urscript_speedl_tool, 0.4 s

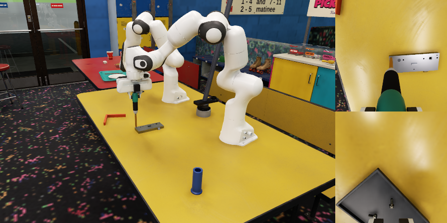R -257 672 2161, 0 100 0, 99 0 17, 17. L -182 495 1408, 0 100 0, 91 0 41, 34. Camera 711, 0 39 92, 100 -1 0

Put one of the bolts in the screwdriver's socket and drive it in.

speedl(in_tool([0.000, 0.000, 0.000, 0.00, 0.00, 0.00]), a=5) # right
rq_move(201) # right
speedl(in_tool([0.000, 0.000, 0.014, 0.00, 0.00, 0.00]), a=5) # left
rq_move(254) # left
